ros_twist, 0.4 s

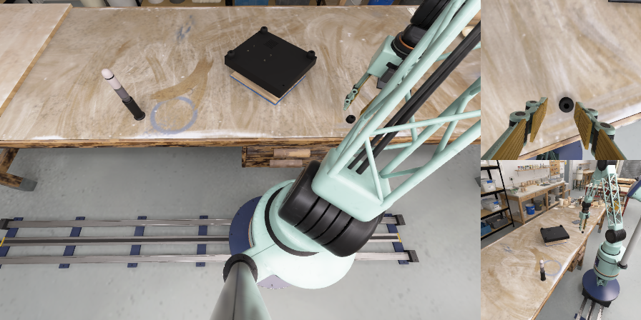R 283 -447 74, 2 1 -100, -82 -58 -2, 54. Base. Head -26 65. Camera 34 183 653, 38 -19 -91, -44 -90 0

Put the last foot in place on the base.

twist: {linear: {x: -0.025, y: -0.005, z: -0.032}, angular: {x: 0.00, y: 0.00, z: -0.04}}
gripper: {position: 0.054}
cmd_vel: {linear: {x: 0.000, y: 0.000}, angular: {z: 0.000}}
head: {pan: 0.00, tilt: 0.00}
